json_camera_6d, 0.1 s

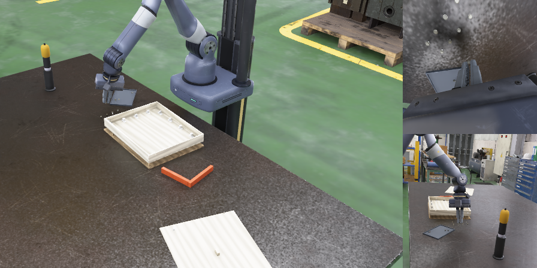R -401 -145 2085, -27 69 67, -94 -4 -34, 6. Base. Camera 1062, 5 -84 -54
{"arm": {"position": [-0.401, -0.145, 2.085], "rotation": [0.211, 0.725, -0.656, -0.939, -0.035, -0.341], "gripper": 0.006}, "base": [0.000, 0.000, 0.000]}

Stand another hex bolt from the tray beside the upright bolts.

{"arm": {"position": [-0.412, -0.134, 2.070], "rotation": [0.108, 0.561, -0.821, -0.979, -0.083, -0.185], "gripper": 0.004}, "base": [0.000, 0.000, 0.000]}
